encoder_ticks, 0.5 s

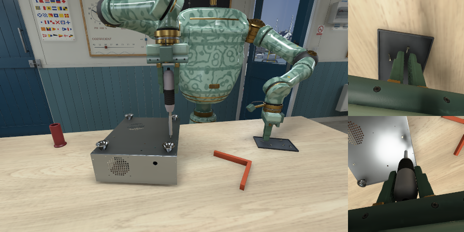R joints 105 51 -103 95 -116 99 27, 506 -293 271, 1 1 -100, 26 97 1, 31. L joints 63 31 -92 92 86 -88 155, 427 134 27, 0 0 -100, -89 45 0, 9. Torso joints 363. Base. Camera 980 -356 364, -92 15 -35, 16 99 -1
3240,2630,873,3125,733,3180,2357,31,2766,2396,1007,3100,3028,1049,3816,9,363,0,0,2048

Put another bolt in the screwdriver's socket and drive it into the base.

3237,2630,873,3127,732,3176,2360,0,2766,2396,1007,3100,3027,1049,3817,10,363,0,0,2048
